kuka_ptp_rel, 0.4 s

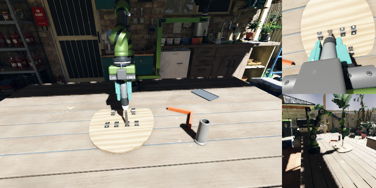R joints 3 18 1 99 -17 63 -17, 444 -10 171, 16 0 -99, -1 -100 0, 32. Camera 906 29 422, -88 5 -47, 7 100 -2

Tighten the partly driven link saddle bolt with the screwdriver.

PTP_REL {A1 0.02, A2 0.26, A3 0.00, A4 0.27, A5 0.19, A6 -0.63, A7 0.18}
GRIP(0.4)
